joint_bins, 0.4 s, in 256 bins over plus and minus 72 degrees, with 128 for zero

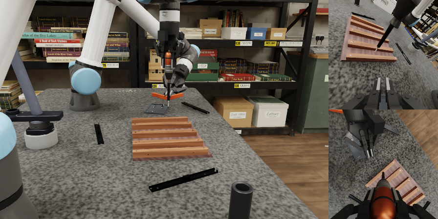R joints 46 29 67 96 90 -4, 449 169 255, 0 -1 -100, 77 -64 1, 34. L joints -17 18 111 80 62 60, 464 282 107, -49 -64 -59, -85 21 48, 8. Camera 337 -841 379, 9 95 -30, 100 -9 1

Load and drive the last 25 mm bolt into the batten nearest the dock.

124 107 159 138 128 150 74 130 111 143 148 143 192 27
